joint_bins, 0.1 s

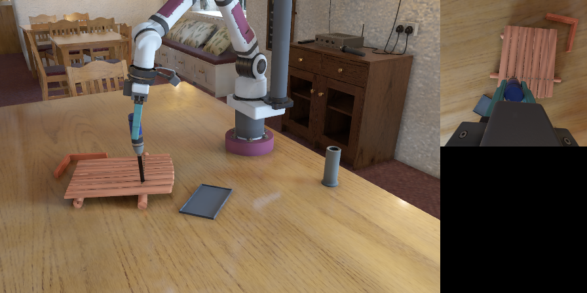R joints -19 25 98 -26 56 31, 427 114 181, 19 -8 -98, -35 -94 1, 30. Camera 664 1038 550, -43 -81 -41, -88 47 -1

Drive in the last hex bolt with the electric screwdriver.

128 128 128 128 128 128 65
